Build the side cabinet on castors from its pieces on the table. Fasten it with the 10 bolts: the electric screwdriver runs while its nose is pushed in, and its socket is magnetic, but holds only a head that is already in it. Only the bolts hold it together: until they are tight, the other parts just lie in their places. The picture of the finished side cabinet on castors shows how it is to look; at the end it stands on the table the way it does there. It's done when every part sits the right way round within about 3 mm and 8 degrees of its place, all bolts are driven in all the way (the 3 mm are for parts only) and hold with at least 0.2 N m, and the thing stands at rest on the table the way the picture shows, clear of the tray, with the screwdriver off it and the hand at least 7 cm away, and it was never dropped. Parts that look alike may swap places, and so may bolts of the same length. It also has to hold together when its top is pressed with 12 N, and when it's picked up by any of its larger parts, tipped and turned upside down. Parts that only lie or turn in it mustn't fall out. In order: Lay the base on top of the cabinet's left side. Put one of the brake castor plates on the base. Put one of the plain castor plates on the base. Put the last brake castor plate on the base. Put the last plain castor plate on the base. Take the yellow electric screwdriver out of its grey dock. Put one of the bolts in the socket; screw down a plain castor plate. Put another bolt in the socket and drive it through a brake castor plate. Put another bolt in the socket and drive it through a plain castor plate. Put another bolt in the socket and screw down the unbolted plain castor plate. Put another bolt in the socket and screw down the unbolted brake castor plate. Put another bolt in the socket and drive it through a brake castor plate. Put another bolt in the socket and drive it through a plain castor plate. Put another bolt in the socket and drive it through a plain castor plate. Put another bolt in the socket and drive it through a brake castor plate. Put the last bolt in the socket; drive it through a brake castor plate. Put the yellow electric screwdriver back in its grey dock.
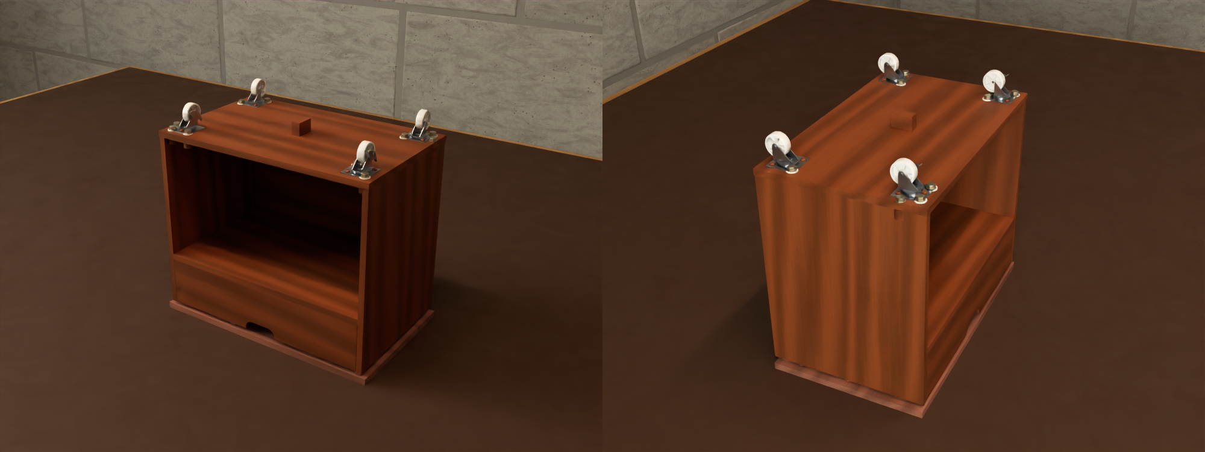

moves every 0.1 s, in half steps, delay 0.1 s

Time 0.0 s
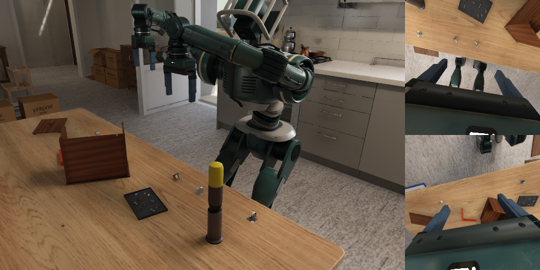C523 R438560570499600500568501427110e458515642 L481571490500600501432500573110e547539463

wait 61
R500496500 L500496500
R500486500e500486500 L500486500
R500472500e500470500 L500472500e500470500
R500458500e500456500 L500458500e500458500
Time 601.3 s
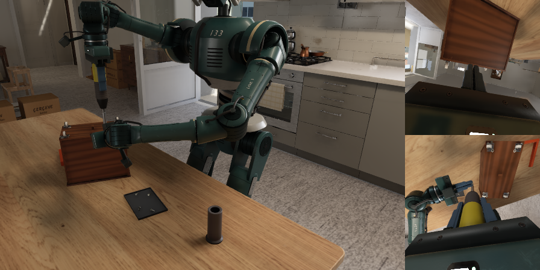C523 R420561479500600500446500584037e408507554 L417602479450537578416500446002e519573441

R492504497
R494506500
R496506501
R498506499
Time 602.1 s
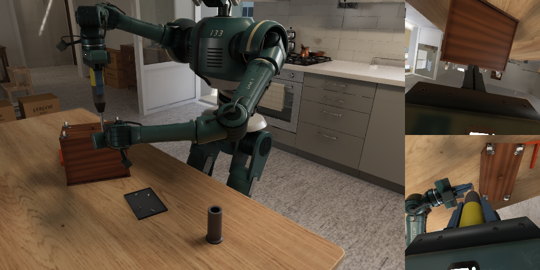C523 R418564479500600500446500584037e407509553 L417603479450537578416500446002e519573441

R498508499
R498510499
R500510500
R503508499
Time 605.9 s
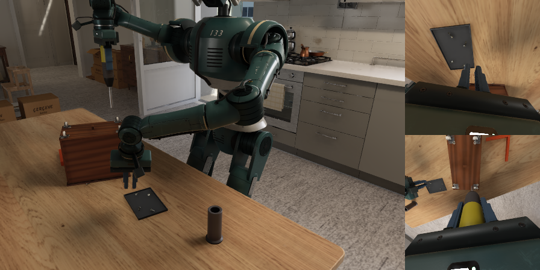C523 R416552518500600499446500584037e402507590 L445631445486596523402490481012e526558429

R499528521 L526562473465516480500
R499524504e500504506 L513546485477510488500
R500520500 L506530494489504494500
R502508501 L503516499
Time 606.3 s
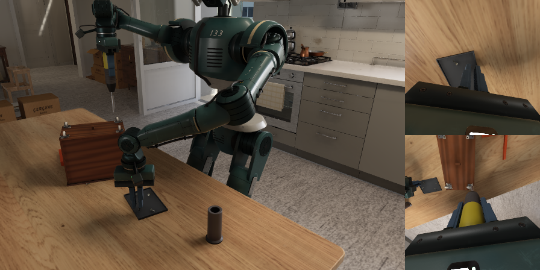C523 R416559523500600500446500584037e402511596 L450643439499600501400499492008e520559432

R502502501
hold
hold
hold
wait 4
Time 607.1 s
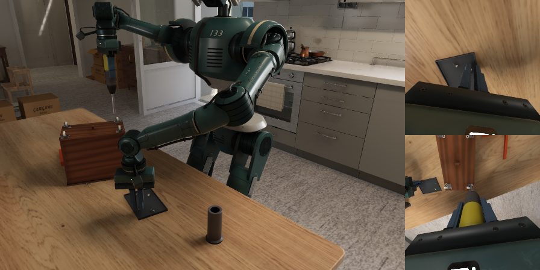C523 R416560523500600500446500584037e402511596 L450644439499600501400499492008e520560433

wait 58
R500496500 L500498500500500500514
R500490500 L500488500
R502480501 L500474500500496500500
R502466501 L501466498504476501500
R502456501 L501464496509454505500
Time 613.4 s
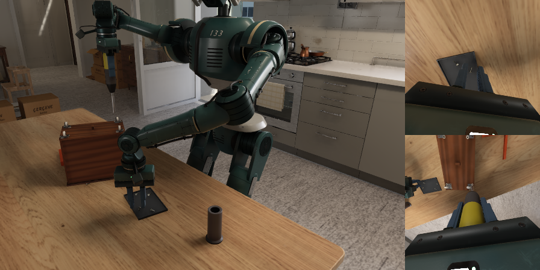C523 R416558523500600500446500584037e402510596 L450641439499600501400500491022e520559432

R500458500 L503464492513438504500
R500470500 L504464487516428503500
R498484499 L504466480516424501500
R500492500 L505466478518422502500
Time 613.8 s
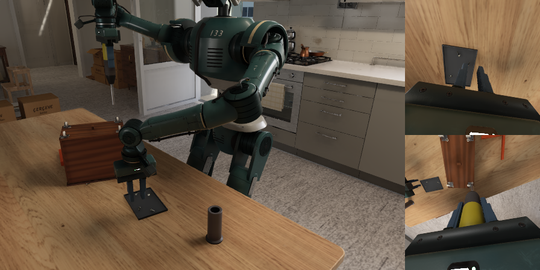C523 R416550523500600500446500584037e403508596 L451633438495600508414500449022e525557429

L505466478520422498500
L506468477522424497500
L504470476523424495500e522488491
L504470476523426493500
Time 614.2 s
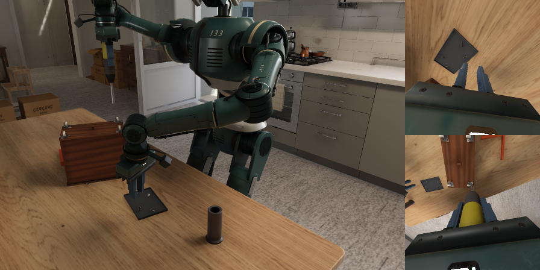C523 R416549523500600500446500584037e403508596 L452626433488598518457511410022e532555426

L505466472524426491500
L510468470527426488500
L509468472528428486500
L509468473528428486500
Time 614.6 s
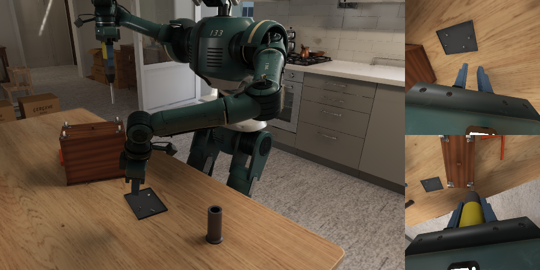C523 R416549523500600500446500584037e403507596 L454619427482595527513530405022e536553425

L508468475528430484500
L506470475532430481500
L507470473532430479500
L507470473533432477500
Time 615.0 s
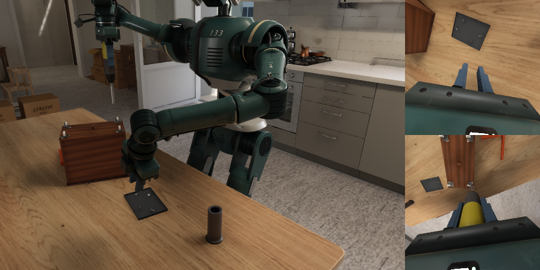C523 R416549523500600500446500584037e403507596 L455612422476590536563543435022e539552424

L507470473535434476500
L507470473535434476500
L507470473536436474500
L507470473537438470500
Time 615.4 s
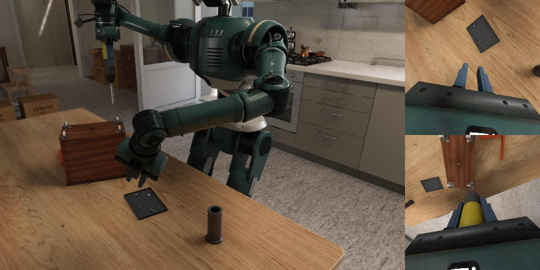C523 R416549523500600500446500584037e403507596 L457605416471584546591539487022e540550423

L505470472538440468500
L504470474540442469500
L506474477534452473500
L507480479524464478500
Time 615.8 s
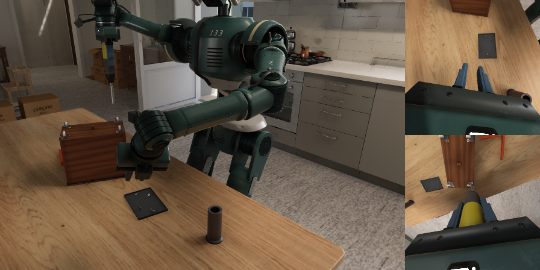C523 R416549523500600500446500584037e403507596 L458598410466577555591513538022e537548423

L504488489513480487500
hold
hold
L500500500500500500500
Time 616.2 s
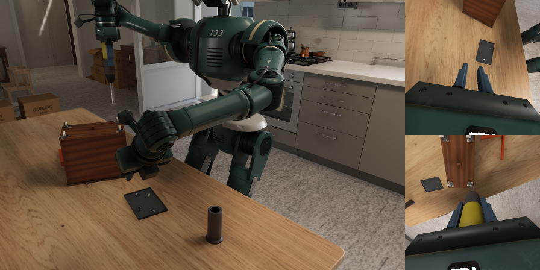C523 R416549523500600500446500584037e403507596 L458595407464574557584498555022e536547423

hold
B500498499
B498493495
B495486489
B493479483
B491473479
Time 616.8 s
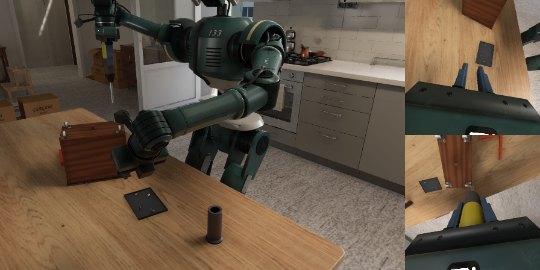C523 R414549527500600500448500585037e402507600 L455595410465573558585498553022e532547426

B490470477
B490469476
B490471477
B491475480
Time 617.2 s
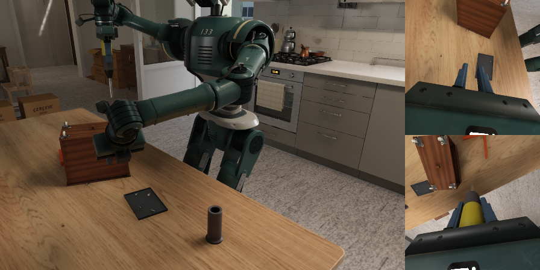C523 R407549547500600500454500589037e401507621 L440595428469574560588498547022e519547438

B494480484
B496487490
B499495496
B500496496
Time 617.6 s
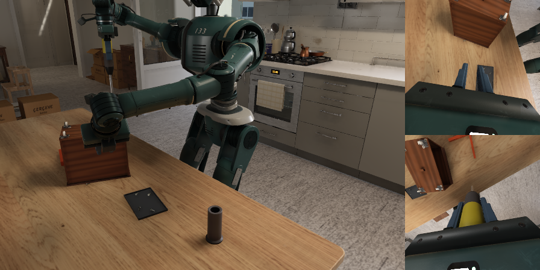C523 R404550562500600500458500591037e401507636 L430595441472574562590498543022e509547447

B501490492
B502481486
B503474481
B503470478
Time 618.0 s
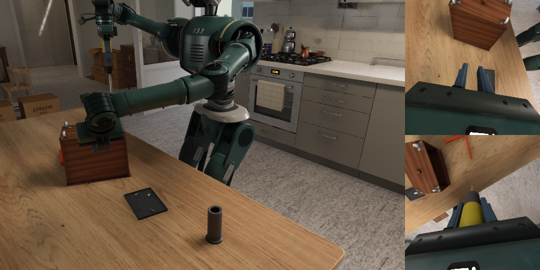C523 R401549567500600500460500592037e400507642 L425595446473573562591498541022e504547450

B503469477
B503470477
B503472480
B502477484
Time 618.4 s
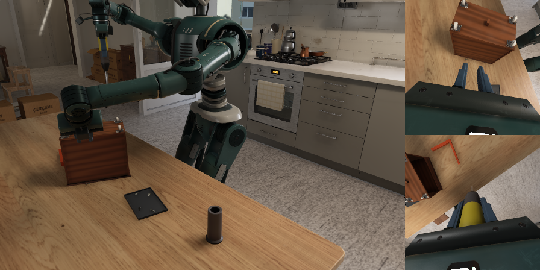C523 R392549586500600500467500594037e396507660 L407595463478574564594498534022e486547462

B501485489
R503496499 L503500497 B501493494
hold
hold
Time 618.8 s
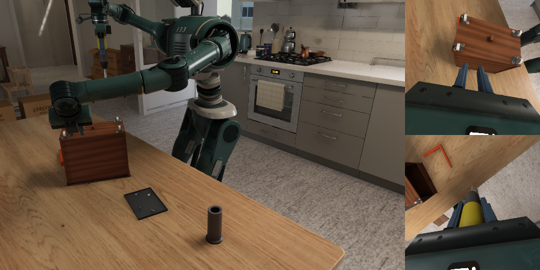C523 R388550596500600500470500595037e395508670 L398595473481574565595498531022e478547469

hold
hold
hold
hold
